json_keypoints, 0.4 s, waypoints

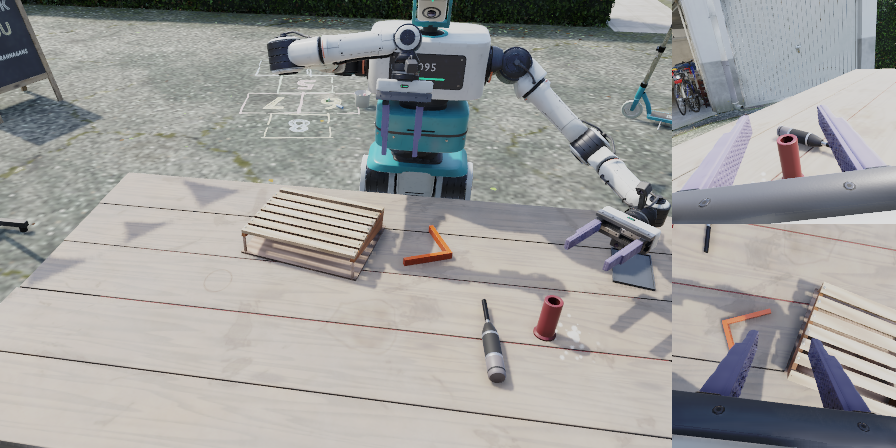R 433 -50 284, 34 0 -94, 1 -100 0, 62. L 634 372 174, 71 -70 -3, -70 -71 0, 80. Base. Camera 1634 -20 875, -82 -13 -56, -15 99 0
{"right": {"points": [392.2, -50.5, 396.6, 433.0, -9.3, 283.8, 433.6, -91.0, 283.8]}, "left": {"points": [548.9, 456.1, 177.4, 598.9, 336.0, 174.4, 669.5, 407.4, 174.0]}, "base": [0.0, 0.0, 0.000]}

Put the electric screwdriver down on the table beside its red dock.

{"done": true}
